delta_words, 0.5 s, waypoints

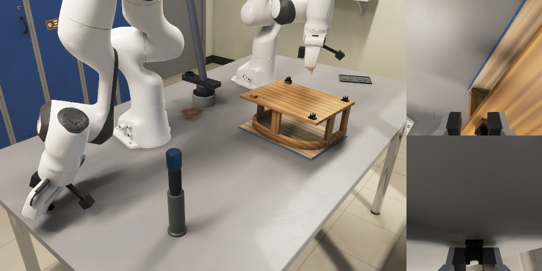R -405 603 748, -42 90 8, -19 0 -98, 14. L 400 430 1311, -1 100 1, -33 0 -94, 24. Camera 620, 0 47 88, 100 0 0

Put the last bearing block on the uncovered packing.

R right 0 tipaway 0 close 14 L right 102 down 21 away 46 ccw 43 tipright 1 close 15
